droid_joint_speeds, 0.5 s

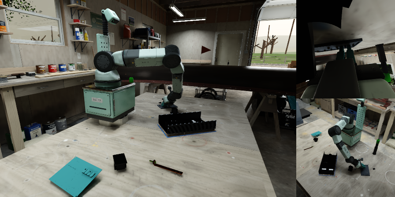R joints -17 81 39 94 18 30 53, 202 418 22, -60 49 -63, -63 -78 0, 11. Camera 613 -800 418, -40 88 -26, 91 42 1

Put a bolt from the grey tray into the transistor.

[0.00, 0.00, 0.00, 0.00, 0.00, 0.00, 0.00, 1.00]
